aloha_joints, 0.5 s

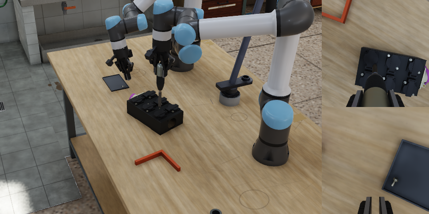R joints -12 -2 134 120 79 147, 416 -309 835, -14 24 -96, 32 -91 -28, 10. L joints 32 -1 101 100 91 61, 400 55 1044, 2 1 -100, 49 -87 0, 34. Camera 1084 1538 1946, -35 -76 -55, -91 41 2
[0.557, -0.021, 1.759, 1.753, 1.588, 1.068, 0.39, -0.208, -0.040, 2.343, 2.101, 1.372, 2.561, 0.12]

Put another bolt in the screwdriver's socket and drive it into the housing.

[0.557, -0.021, 1.756, 1.750, 1.589, 1.068, 0.28, -0.197, -0.044, 2.443, 2.351, 1.433, 2.896, 0.12]
